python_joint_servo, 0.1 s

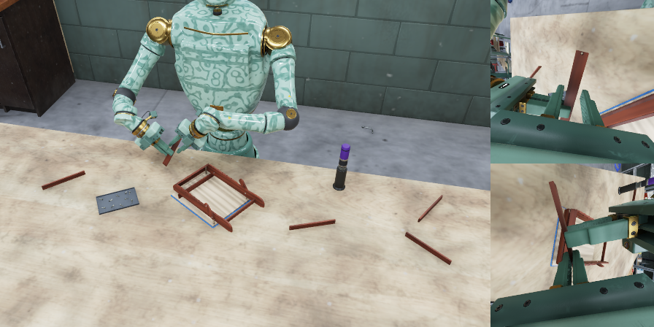R joints 40 27 -29 99 109 -103 71, 482 -95 146, 0 71 -71, 0 71 71, 5. L joints 60 20 -66 99 93 -71 85, 444 -80 150, 0 -70 -71, 0 71 -70, 30. Torso joints 313. Base. Camera 1710 480 1214, -74 -17 -65, -22 98 0
right.servo_j([0.690, 0.478, -0.500, 1.732, 1.907, -1.804, 1.240])
right.gripper.move(0.005)
left.servo_j([1.044, 0.343, -1.159, 1.727, 1.624, -1.246, 1.479])
left.gripper.move(0.030)
torso.move(0.313)
base.move(0.000, 0.000, 0.000)

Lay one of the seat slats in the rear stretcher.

right.gripper.move(0.000)
left.servo_j([1.042, 0.339, -1.161, 1.723, 1.618, -1.244, 1.479])
